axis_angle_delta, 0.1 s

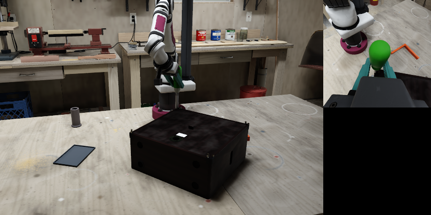R 256 -40 241, -51 50 -70, 71 71 -1, 29. Camera 1333 -389 553, -91 24 -34, 26 97 0

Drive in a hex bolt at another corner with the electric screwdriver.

position: 0.0 0.1 0.6; rotation: 0.37 -0.92 -0.15 0.4; gripper: 0.0
